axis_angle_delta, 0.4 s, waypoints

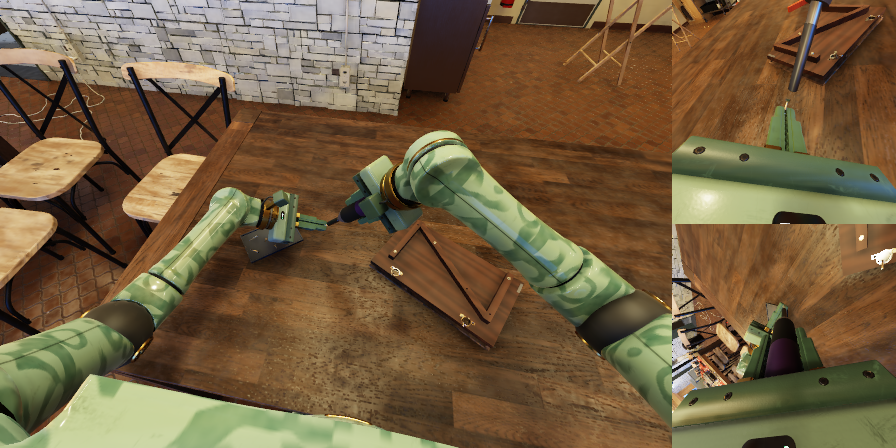R 477 26 990, 32 47 -82, -50 -65 -57, 33. L 534 117 844, 28 -83 -47, -91 -7 -41, 2. Base. Camera 131 12 1393, 60 10 -79, 16 -99 0

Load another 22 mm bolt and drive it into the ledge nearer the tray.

right position: 0.0 0.0 0.1; rotation: 0.54 -0.84 0.00 0.1; gripper: 2.2
left position: -0.6 -0.2 1.2; rotation: -0.51 -0.76 0.40 0.4; gripper: 0.0
base: 0.0 0.0 0.0
